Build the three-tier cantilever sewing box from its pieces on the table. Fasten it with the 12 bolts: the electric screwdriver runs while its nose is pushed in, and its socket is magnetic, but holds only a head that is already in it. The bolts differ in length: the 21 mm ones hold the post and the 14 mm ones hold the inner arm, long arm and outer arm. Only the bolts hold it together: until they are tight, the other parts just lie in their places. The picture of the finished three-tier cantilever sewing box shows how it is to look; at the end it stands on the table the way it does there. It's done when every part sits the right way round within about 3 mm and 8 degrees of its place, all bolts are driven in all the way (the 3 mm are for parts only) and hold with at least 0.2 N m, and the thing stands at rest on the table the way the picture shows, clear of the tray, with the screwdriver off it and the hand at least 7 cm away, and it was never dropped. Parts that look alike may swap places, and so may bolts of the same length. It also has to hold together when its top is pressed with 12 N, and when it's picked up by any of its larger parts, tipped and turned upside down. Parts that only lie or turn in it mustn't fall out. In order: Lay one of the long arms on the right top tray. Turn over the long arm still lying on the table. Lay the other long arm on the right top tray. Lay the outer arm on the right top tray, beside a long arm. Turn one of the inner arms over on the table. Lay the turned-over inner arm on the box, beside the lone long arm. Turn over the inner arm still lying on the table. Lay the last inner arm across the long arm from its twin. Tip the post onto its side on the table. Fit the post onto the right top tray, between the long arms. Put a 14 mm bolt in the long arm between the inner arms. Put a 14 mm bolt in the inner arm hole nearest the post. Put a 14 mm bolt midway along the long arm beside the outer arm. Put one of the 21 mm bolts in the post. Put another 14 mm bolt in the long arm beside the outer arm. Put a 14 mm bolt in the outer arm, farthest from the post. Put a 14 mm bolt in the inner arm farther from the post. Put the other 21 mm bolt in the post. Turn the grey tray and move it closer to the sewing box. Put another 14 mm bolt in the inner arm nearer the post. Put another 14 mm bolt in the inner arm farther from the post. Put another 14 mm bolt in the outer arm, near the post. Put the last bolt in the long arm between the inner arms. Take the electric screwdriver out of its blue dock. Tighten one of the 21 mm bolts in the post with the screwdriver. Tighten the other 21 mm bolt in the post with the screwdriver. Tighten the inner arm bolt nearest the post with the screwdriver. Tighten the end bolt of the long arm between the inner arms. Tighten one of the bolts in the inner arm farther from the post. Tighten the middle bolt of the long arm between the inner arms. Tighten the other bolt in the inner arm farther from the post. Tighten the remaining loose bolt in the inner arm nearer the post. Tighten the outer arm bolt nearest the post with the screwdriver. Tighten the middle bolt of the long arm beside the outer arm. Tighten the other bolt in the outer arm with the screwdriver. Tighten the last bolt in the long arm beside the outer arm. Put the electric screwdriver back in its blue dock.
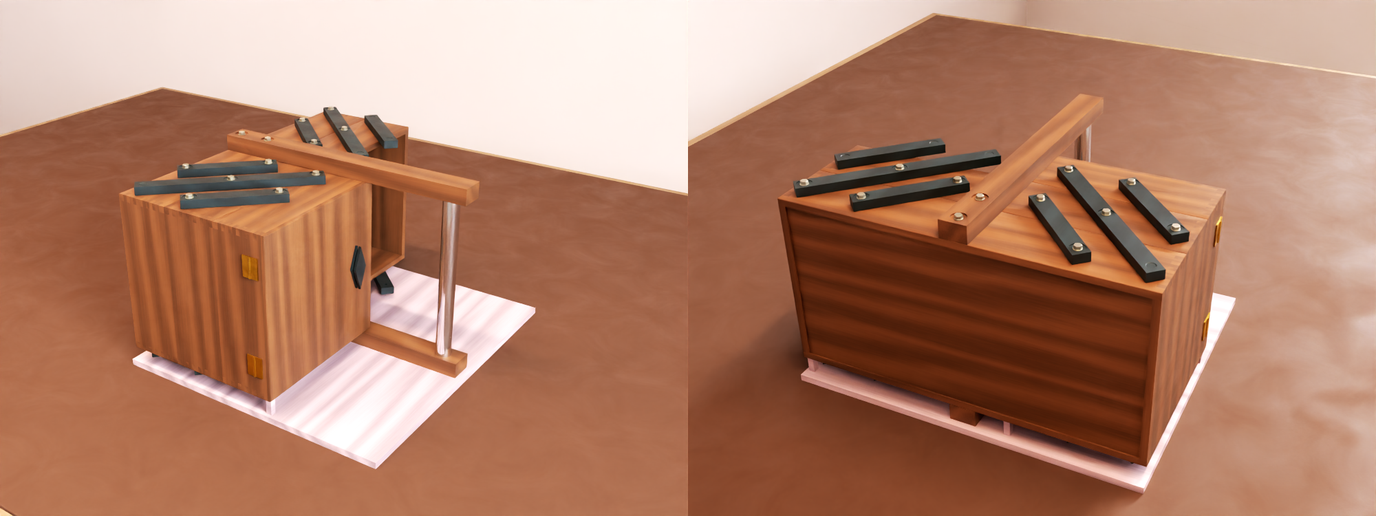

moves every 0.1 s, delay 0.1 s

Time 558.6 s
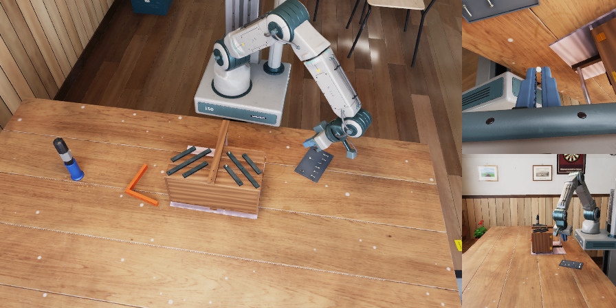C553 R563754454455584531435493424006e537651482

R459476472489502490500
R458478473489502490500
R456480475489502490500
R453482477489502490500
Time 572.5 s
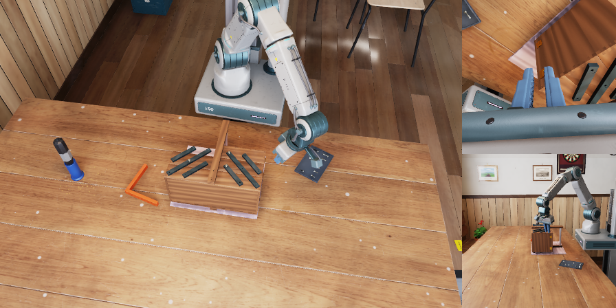C553 R542747433472593523427495432013e520644483

R544527523512499509497
R543528525512499509500
R542528527512499509500
R542529530512499510500
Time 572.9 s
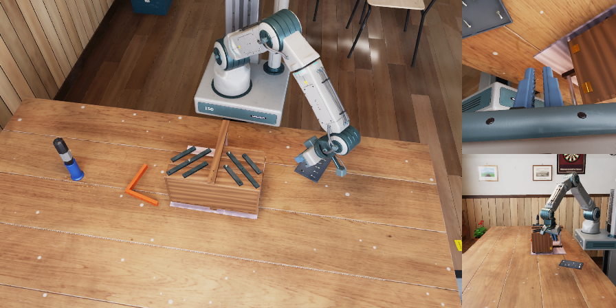C553 R560758442459584537429496430009e535658474

R540529531512499510500
R536530532512499509500
R534529534512499509500
R531528533511499508500
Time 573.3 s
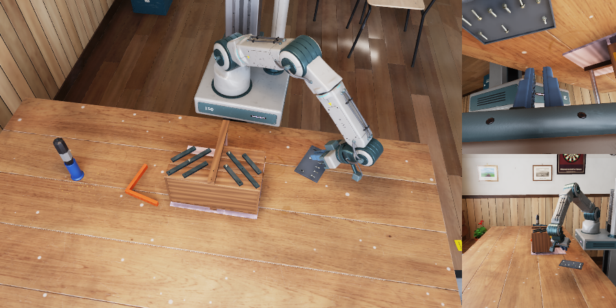C553 R576770455448570549430498428009e551675470

R528527531509500507500
R522524526505500504500
R516522522503500502500
R511517516
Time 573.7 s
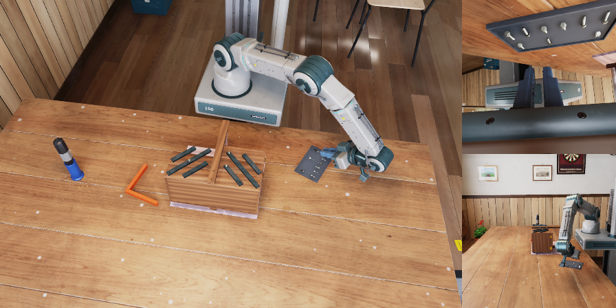C553 R587780467441558556431500427009e563692470

R506514511
R503508506
hold
hold
